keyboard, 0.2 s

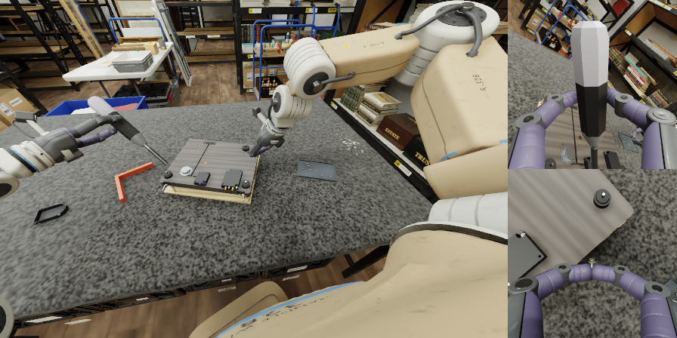R 24 368 436, -24 89 38, 79 -5 61, 0, tips 0 -8 130, 0 6 130. L -360 235 395, 47 6 88, 64 -71 -30, 25, tips 0 21 145, 0 -21 146. Base. Head -29 46. Camera 1255, 0 72 70, 100 0 0

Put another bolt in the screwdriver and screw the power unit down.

R> a28 r5 s7 i2 q3 j1 L> d2 f7 s2 l1 x15
